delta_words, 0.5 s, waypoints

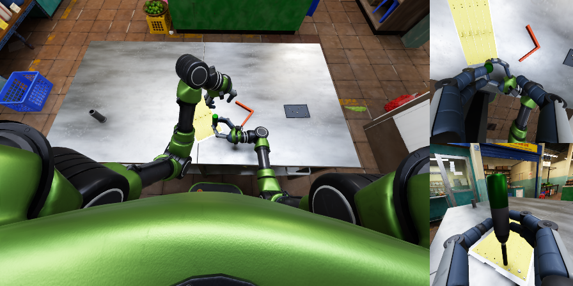R 6 695 377, -84 -7 54, 54 1 84, 23, tips 0 -21 144, 12 19 145, -12 19 145. L 25 529 391, 8 98 17, 97 -12 20, 50, tips 0 34 145, 12 -33 146, -12 -33 146. Base. Camera 1577, 0 93 36, 100 0 0

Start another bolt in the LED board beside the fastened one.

R up 2 tipnear 1 cw 1 close 15t500517494i500486495m500485494 L right 1 open 1t500500500i500500500m500500500 B500499500
